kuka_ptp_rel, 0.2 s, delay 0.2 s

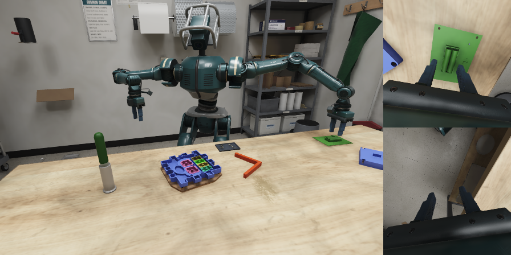R joints 79 73 -81 128 -93 91 -98, 349 -291 140, 0 0 -100, 48 88 0, 52. L joints 52 111 -98 65 125 -59 58, 99 756 63, 0 0 -100, -90 -43 0, 44. Torso joints 345. Base. Camera 1245 329 466, -89 -30 -35, -31 95 -2

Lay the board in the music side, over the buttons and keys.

L: PTP_REL {A1 0.23, A2 -0.29, A3 -0.75, A4 -0.18, A5 0.32, A6 0.47, A7 -0.23}
